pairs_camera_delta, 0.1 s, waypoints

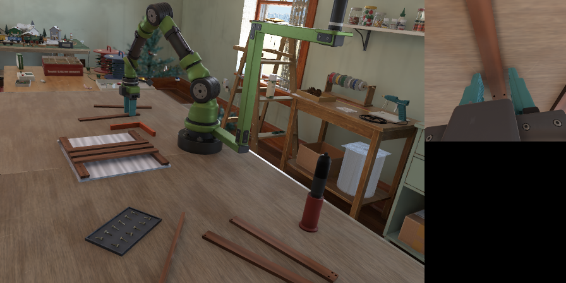R -369 -134 1526, -10 93 35, -61 -34 72, 40. Camera 476, 11 -93 -36

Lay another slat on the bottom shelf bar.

position x=-1 y=+6 z=+2 rotation rx=+0.0 ry=-0.1 rz=+0.2 grip=-40
